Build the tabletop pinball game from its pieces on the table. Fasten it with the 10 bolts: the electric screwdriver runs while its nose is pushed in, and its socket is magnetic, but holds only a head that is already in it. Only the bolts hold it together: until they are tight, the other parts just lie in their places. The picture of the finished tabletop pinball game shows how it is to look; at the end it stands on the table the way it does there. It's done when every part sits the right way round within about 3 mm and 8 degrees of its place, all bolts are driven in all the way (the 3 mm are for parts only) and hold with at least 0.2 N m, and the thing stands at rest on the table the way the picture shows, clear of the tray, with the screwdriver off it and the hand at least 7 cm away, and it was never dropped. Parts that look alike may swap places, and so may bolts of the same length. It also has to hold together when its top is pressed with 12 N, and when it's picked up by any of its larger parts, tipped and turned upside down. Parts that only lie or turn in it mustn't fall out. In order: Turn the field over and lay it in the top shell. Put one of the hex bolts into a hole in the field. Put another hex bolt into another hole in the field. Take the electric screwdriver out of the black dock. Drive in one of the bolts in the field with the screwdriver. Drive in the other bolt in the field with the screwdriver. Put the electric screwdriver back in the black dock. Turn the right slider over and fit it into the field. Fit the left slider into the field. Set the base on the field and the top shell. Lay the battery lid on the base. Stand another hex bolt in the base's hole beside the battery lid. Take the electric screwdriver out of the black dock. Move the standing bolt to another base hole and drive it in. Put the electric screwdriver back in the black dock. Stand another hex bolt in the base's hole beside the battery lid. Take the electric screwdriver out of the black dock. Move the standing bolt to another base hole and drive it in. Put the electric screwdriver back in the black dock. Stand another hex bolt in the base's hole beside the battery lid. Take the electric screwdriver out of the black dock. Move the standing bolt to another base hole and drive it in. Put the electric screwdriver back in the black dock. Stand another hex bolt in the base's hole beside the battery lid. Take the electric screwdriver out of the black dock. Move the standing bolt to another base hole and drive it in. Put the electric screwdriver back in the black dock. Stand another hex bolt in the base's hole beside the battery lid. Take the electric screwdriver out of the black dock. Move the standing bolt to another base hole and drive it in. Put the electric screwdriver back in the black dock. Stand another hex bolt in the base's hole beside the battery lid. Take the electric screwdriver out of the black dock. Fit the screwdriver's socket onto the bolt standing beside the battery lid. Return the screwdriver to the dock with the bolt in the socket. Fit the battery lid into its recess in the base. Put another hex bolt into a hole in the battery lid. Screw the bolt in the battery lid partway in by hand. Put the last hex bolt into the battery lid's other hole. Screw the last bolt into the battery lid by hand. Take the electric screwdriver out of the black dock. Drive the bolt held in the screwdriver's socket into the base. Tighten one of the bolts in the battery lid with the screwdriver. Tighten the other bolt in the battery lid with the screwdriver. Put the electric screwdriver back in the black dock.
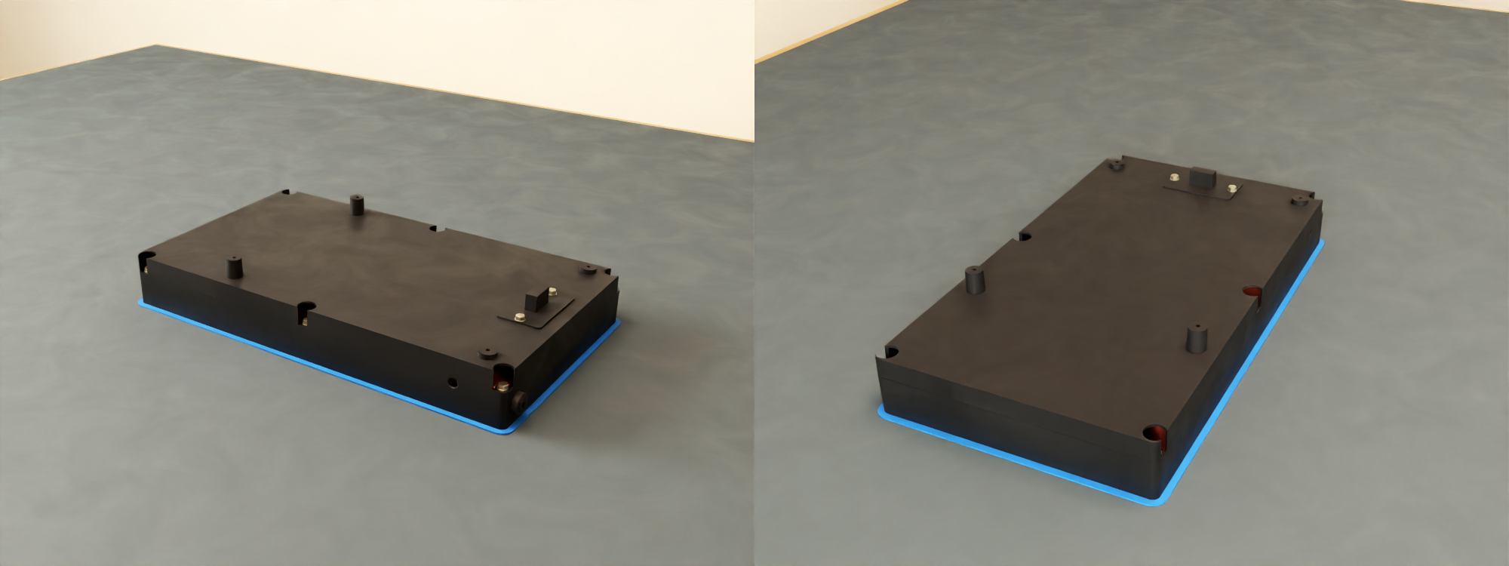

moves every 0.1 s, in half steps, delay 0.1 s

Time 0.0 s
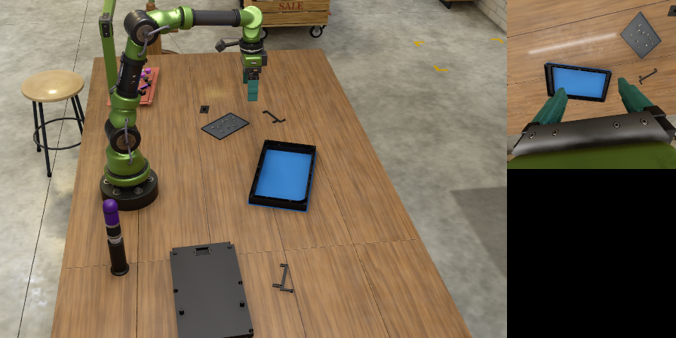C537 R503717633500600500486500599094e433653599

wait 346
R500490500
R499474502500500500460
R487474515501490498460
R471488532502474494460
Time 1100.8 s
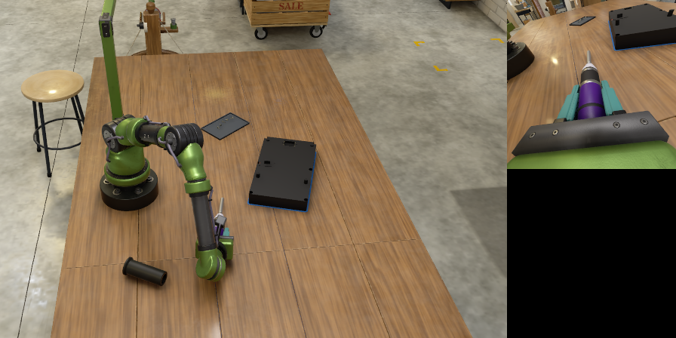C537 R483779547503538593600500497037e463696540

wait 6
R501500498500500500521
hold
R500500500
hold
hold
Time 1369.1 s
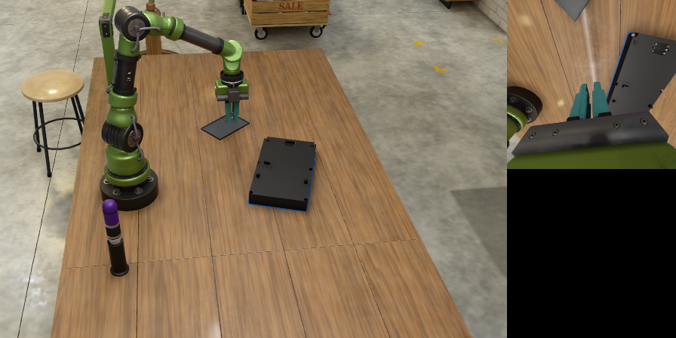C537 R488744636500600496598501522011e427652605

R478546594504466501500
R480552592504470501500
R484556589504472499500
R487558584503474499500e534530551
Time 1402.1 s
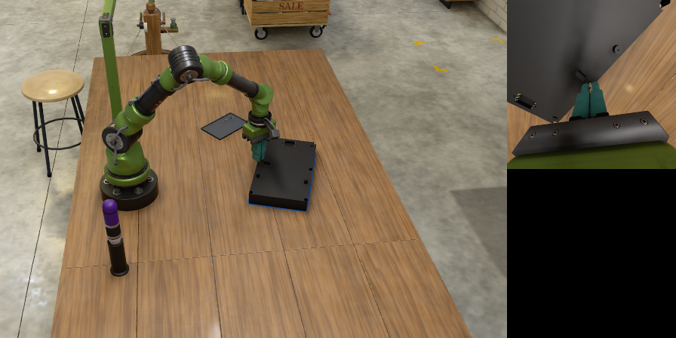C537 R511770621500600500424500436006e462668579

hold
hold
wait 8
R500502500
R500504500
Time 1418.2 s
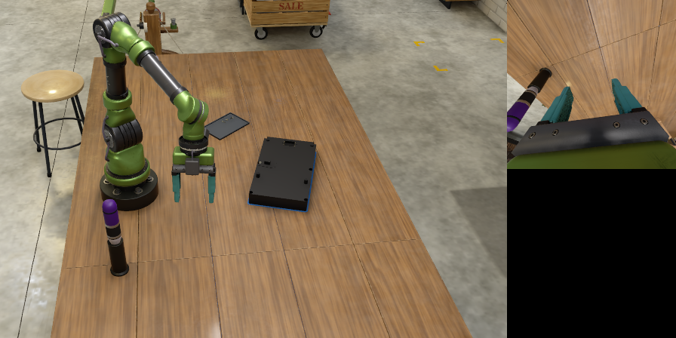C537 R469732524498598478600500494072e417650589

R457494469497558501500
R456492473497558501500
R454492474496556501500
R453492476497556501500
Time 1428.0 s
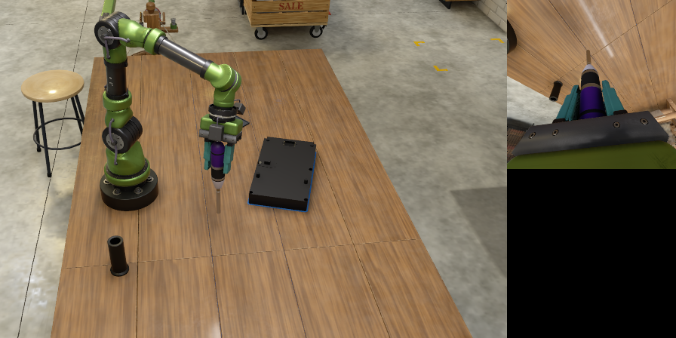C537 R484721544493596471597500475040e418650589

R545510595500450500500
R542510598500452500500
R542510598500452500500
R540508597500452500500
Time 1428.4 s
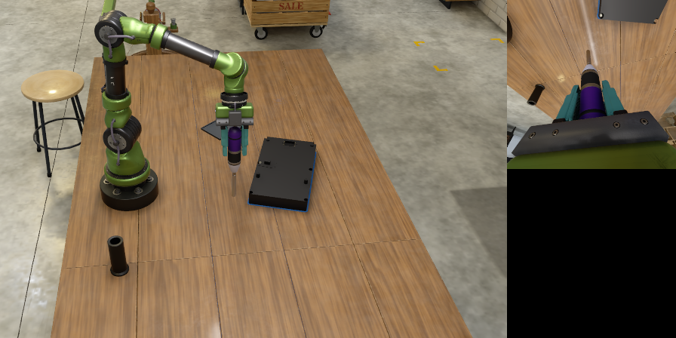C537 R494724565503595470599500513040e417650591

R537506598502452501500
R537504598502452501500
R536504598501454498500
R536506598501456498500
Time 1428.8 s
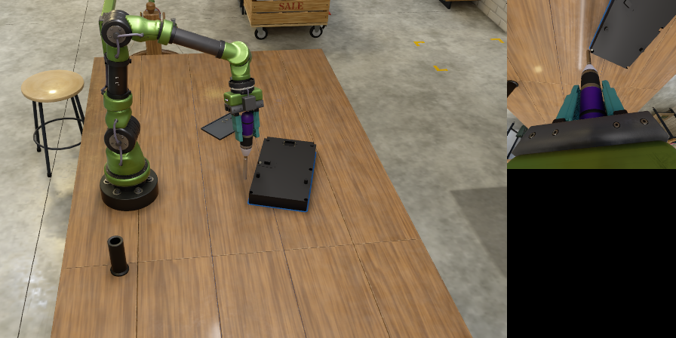C537 R503725587514596474588501548040e420650592

R535510593500460500500
R535512587500464500500
R534510578502470501500
R531510567502474501500
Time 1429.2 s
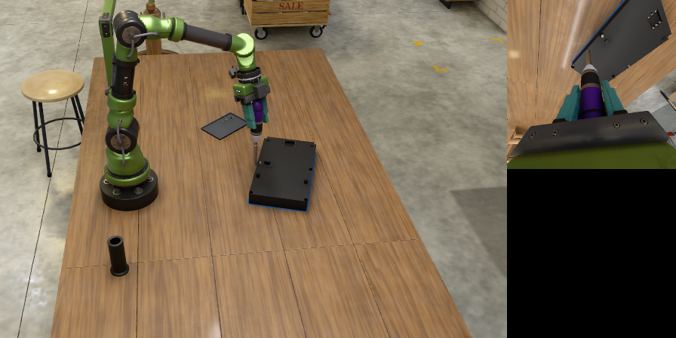C537 R510728607521596479570501571040e427651594

R523510554500480500500
R515512537501486498500
R508516520
R503516505
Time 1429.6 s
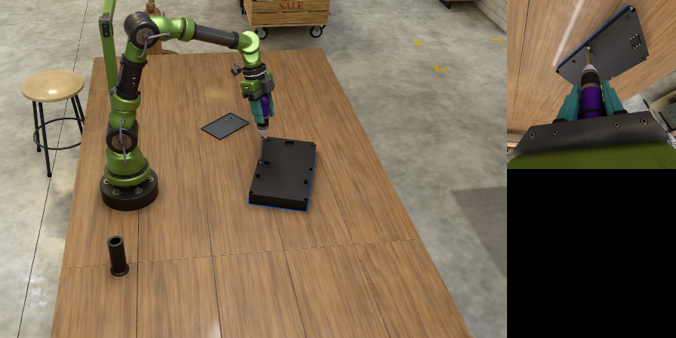C537 R515731617524596482560500580040e434653596

hold
hold
hold
hold
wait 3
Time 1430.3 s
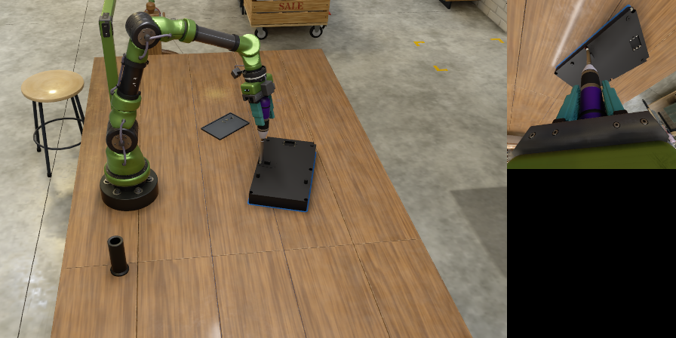C537 R515733617524596483560500580040e435653596

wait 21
R499498502
R497500501
R496502501
R496502501
R497502501
hold
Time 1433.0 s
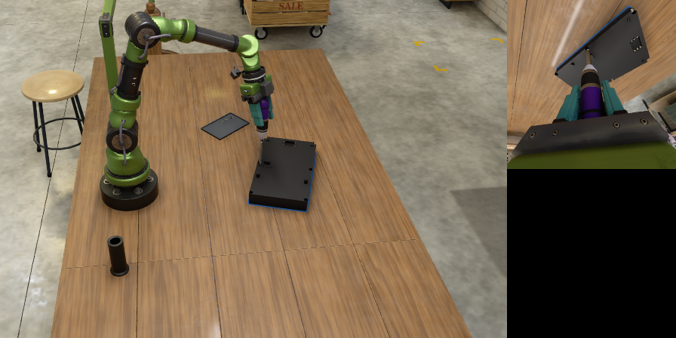C537 R514733618524596482560500580040e434653596

R500500500
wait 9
R499500502
R499502502
R499504502
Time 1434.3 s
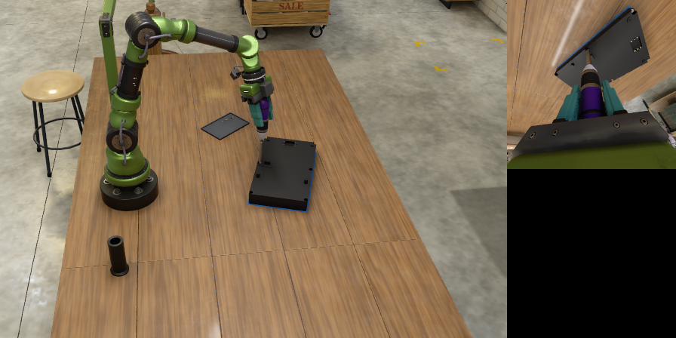C537 R514734618524596483560500580039e434653596

hold
hold
hold
hold
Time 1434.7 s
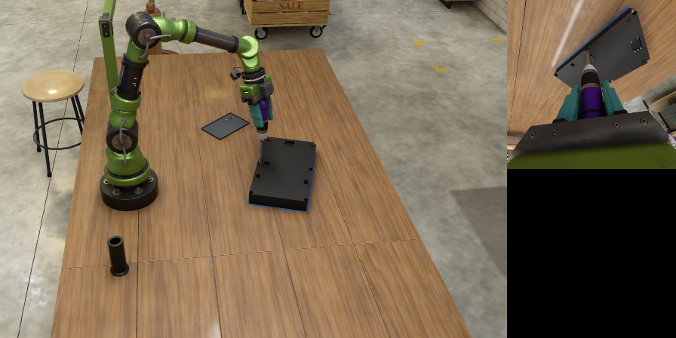C537 R514734618524596482560500580039e435653596

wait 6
R503500499
R502502501
R499502502
R496500501
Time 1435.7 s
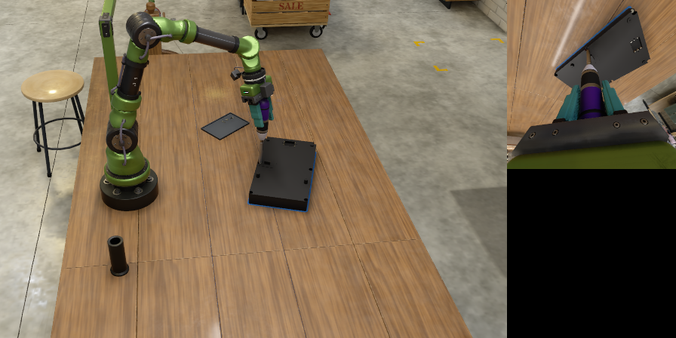C537 R514734618523596482560500580039e435653596

hold
R497500497
hold
R501500496
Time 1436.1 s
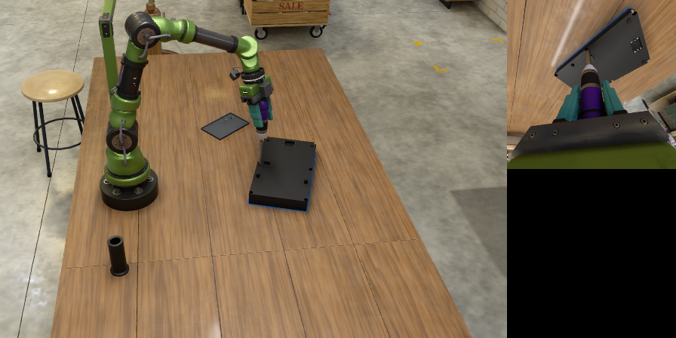C537 R514734618524596482560500580039e434653596

R503500497
R504500499
R505500504
R503500505
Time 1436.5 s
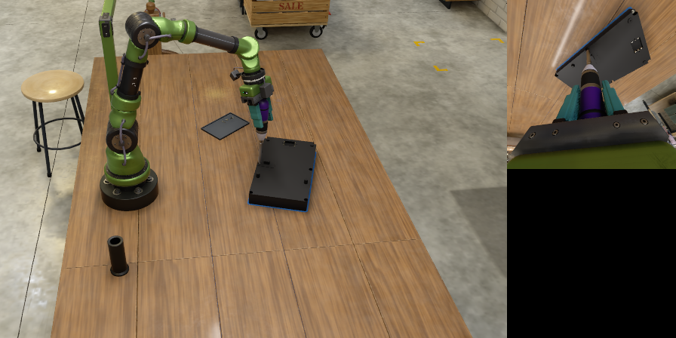C537 R514735617523596483560500580039e435653596

R499500504
R495498503
R494498500
R497498497
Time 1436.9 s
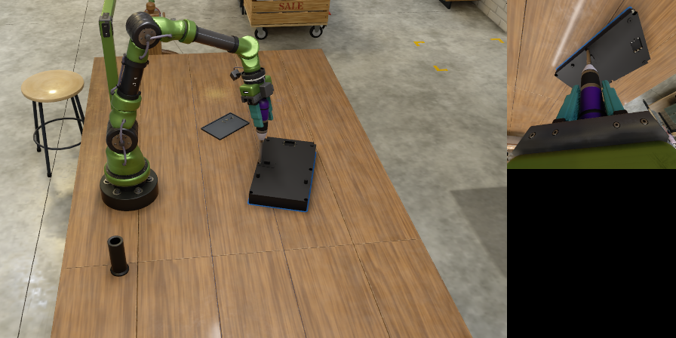C537 R514734618524596482560500580039e434653596

R502498494
R504498495
R505498497
R506498502
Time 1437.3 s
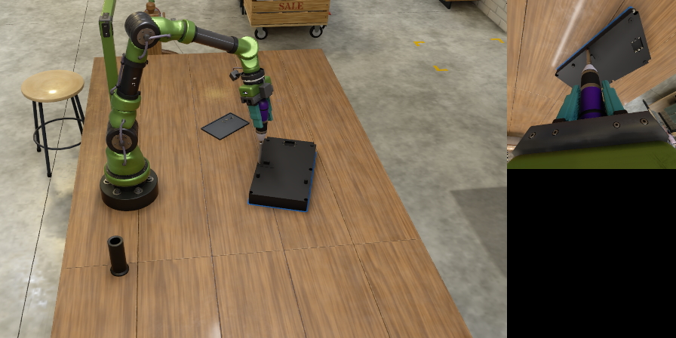C537 R514735617523596483560500580039e434653596

R504498506
R500498506
R496498507
R495498503
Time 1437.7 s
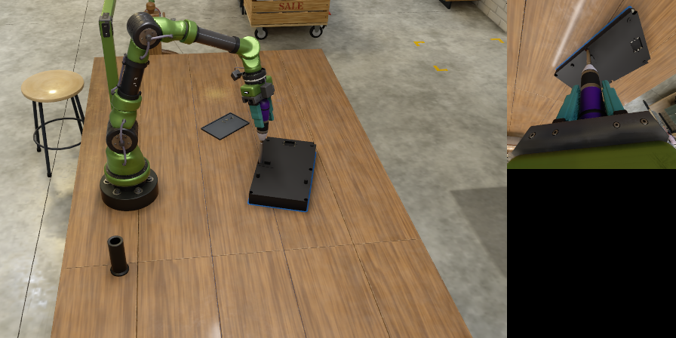C537 R514735618523596482560500580039e435653596

R499498497
R501498496
hold
hold
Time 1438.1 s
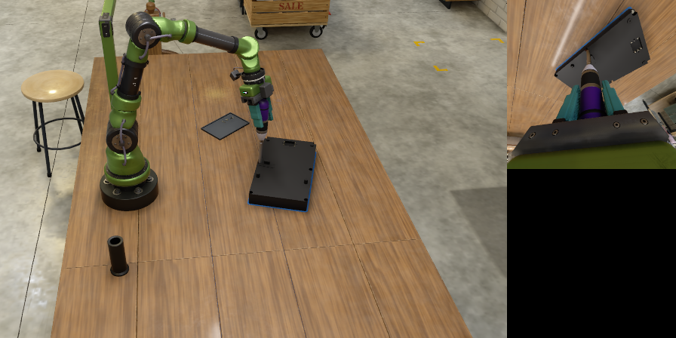C537 R514735618524596483560500580039e435653596

hold
hold
hold
hold
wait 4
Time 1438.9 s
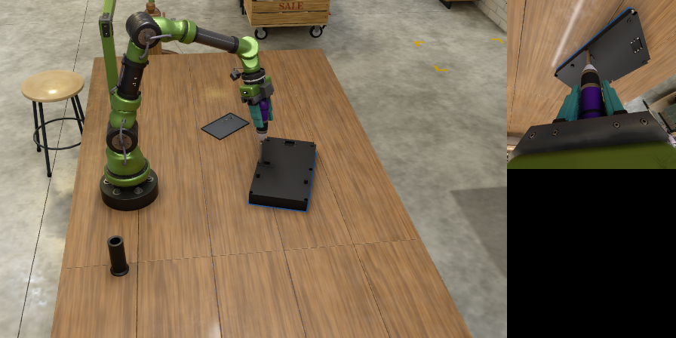C537 R514735618524596483560500580039e435653596

hold
hold
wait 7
R500496500
R498492499
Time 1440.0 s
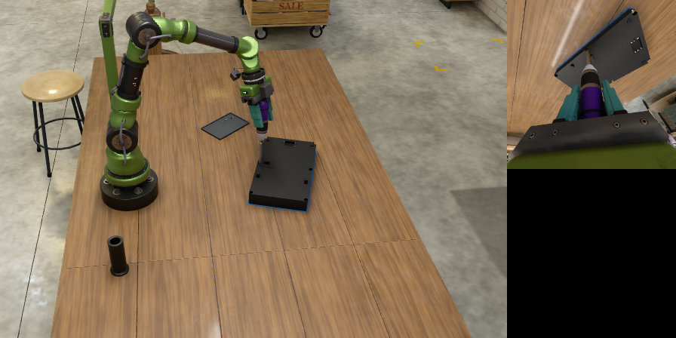C537 R514735618524596483560500580039e435653596

R498488499
R500488500
R500488500
R500488500
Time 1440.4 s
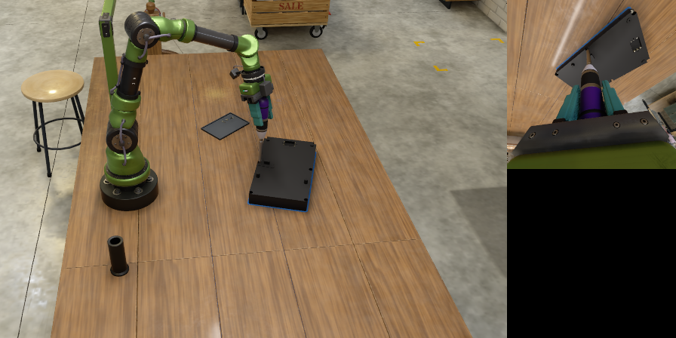C537 R514733618524596483560500580039e434653596

R501486498
R497480495
R493478489
R490484486
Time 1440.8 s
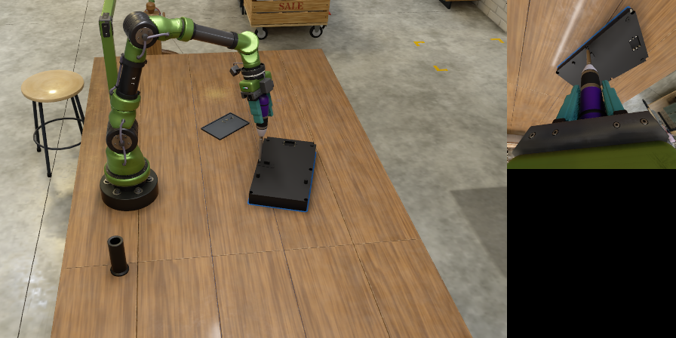C537 R514730617524596482560500580039e433653596

R492490487
R496494492
hold
hold
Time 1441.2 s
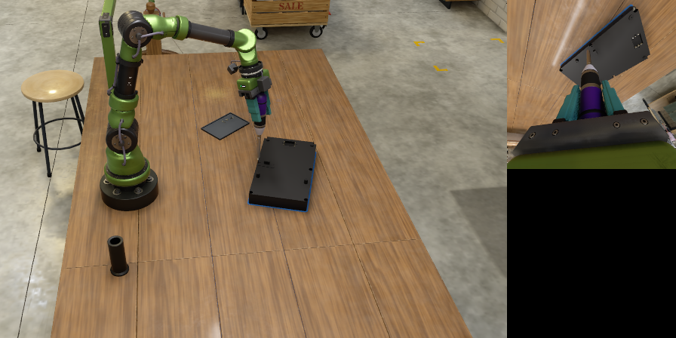C537 R512728615524596483560500580039e430652595

hold
hold
hold
hold
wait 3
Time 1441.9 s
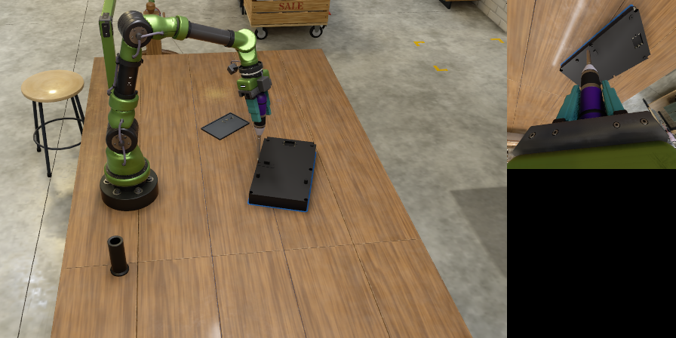C537 R512728615524596482560500580039e430652595

hold
hold
hold
hold
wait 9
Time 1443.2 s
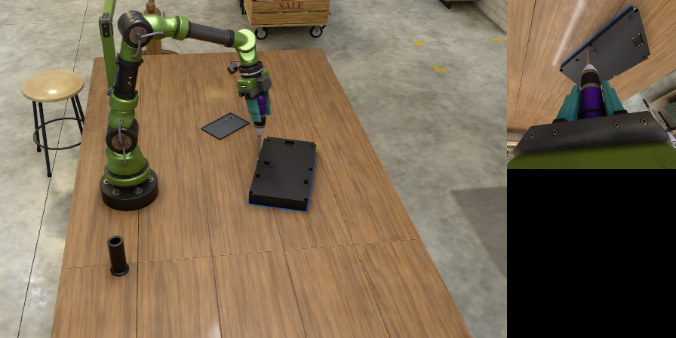C537 R512728615524596482560500580039e430652595

hold
hold
hold
hold
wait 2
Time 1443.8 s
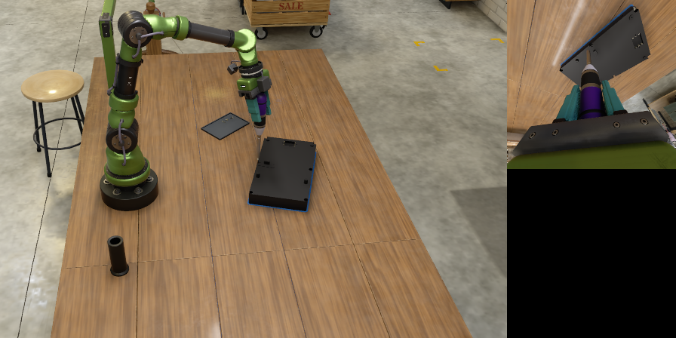C537 R512728615524596482560500580039e430652595

hold
hold
hold
hold
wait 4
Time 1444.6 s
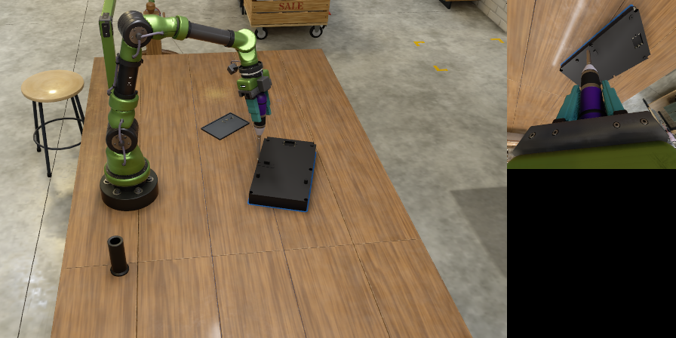C537 R512728615524596482560500580039e430652595

hold
hold
hold
hold
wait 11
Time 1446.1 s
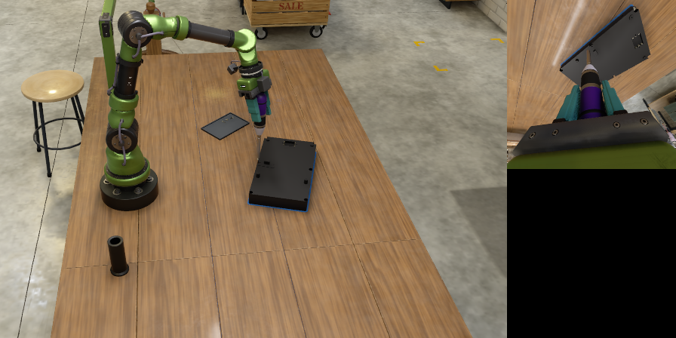C537 R512728615524596482560500580039e430652595

hold
hold
hold
hold
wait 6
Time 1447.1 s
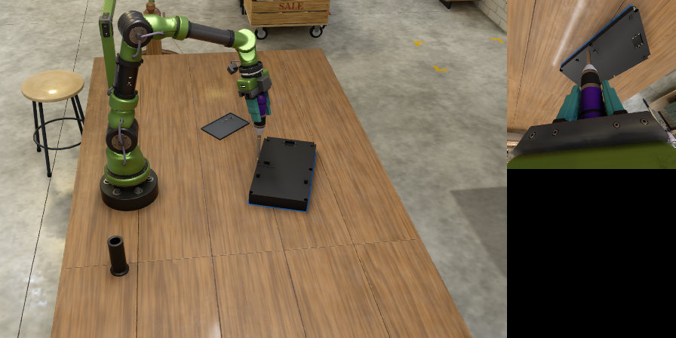C537 R512728615524596482560500580039e430652595

hold
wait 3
R505498504500498500500
R518498510500494500500
R531498521500490500500
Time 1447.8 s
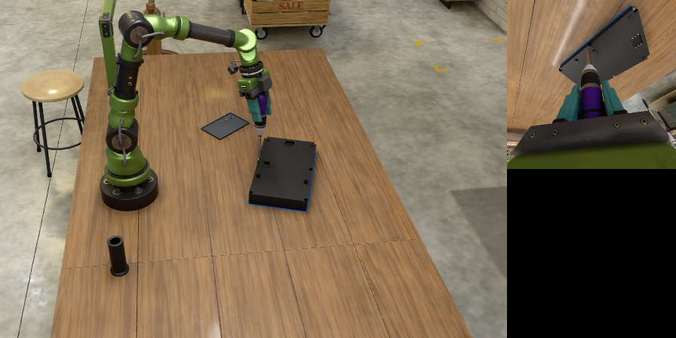C537 R513728615524596483559500581039e430652595

R545500531500486500500
R559500540501480498500
R572498549501476498500
R581496554500474500500
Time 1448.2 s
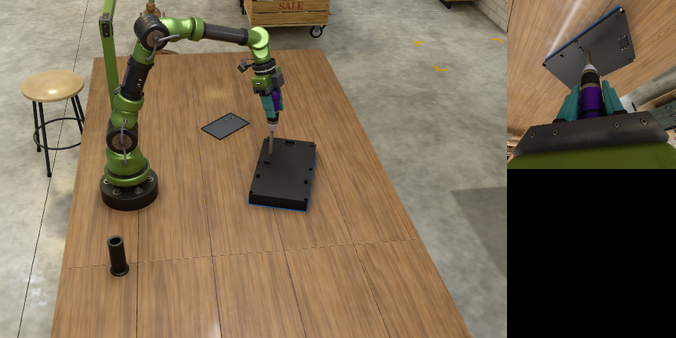C537 R524728623526596486549500587039e440655597

R583498556500474500500
R583498556501474498500
R585498557501474498500
R579498555501476498500
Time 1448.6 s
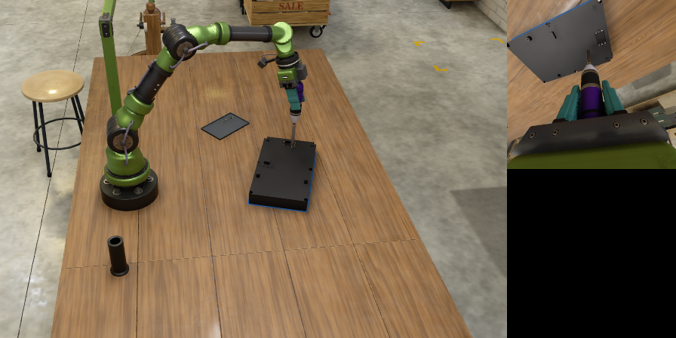C537 R542728635528596491531500595039e456663602

R569500548501478498500
R559502538501480498500
R548506528501484498500
R534510519501490498500
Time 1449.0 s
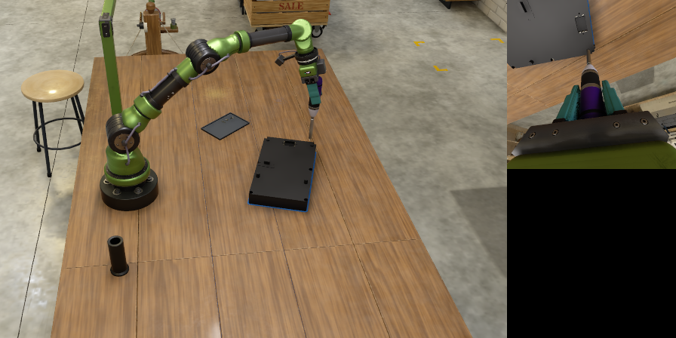C537 R557729645529596496515500599039e470677610

R518514510
R507512504
R502506501500500500500
hold
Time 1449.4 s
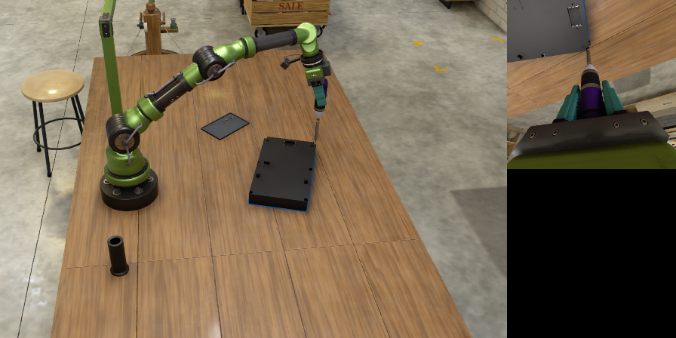C537 R560732647530595497512500599039e474683613

hold
hold
hold
hold
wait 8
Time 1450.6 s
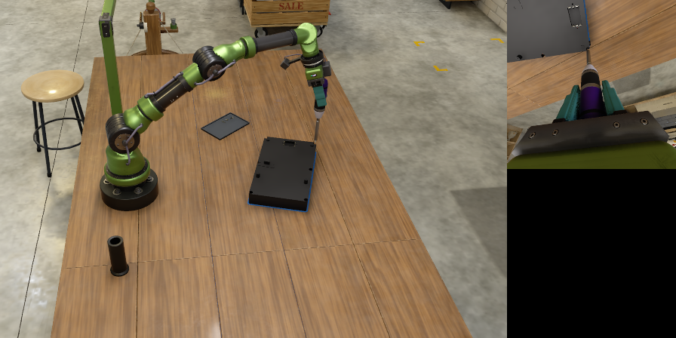C537 R560732647530595497512500599039e475683613

hold
hold
hold
hold
hold
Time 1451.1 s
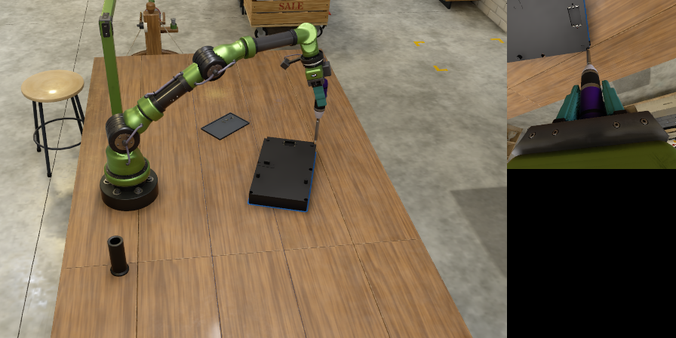C537 R560732647530595497512500599039e475683613

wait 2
R499504502
R499510502
R497512501
R499508502
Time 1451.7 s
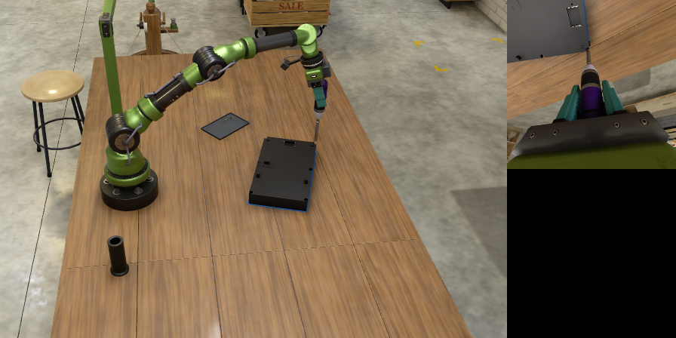C537 R560733647530595497512500599039e475683613

hold
hold
hold
hold
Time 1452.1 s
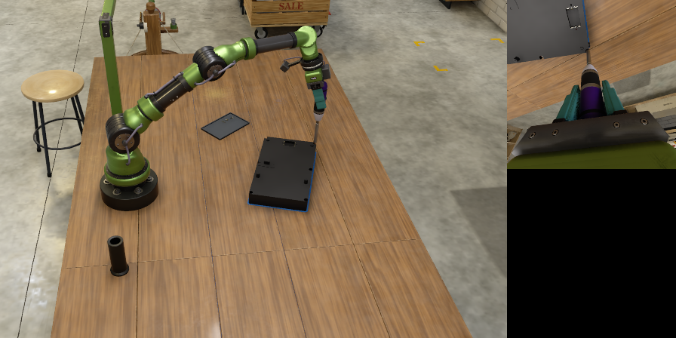C537 R560735648530595497512500599039e475683613

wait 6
R499498497
R499500497
hold
R500502500
R502502501
